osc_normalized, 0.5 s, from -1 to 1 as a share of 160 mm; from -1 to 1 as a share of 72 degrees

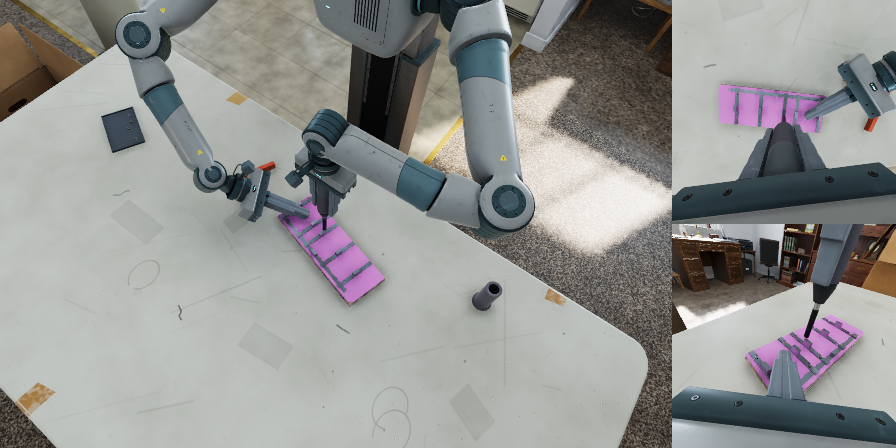R 462 111 32, -44 75 -49, 86 50 1, 0. L 467 185 160, 0 0 -100, 0 -100 0, 37. Base. Camera 890 502 1056, -39 -26 -88, -60 80 3

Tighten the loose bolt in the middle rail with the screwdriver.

[0.000, 0.000, 0.000, 0.000, 0.000, 0.000, 1.00, -0.073, 0.018, -0.037, 0.000, 0.000, 0.000, 0.99, 0.000, 0.000, 0.000]
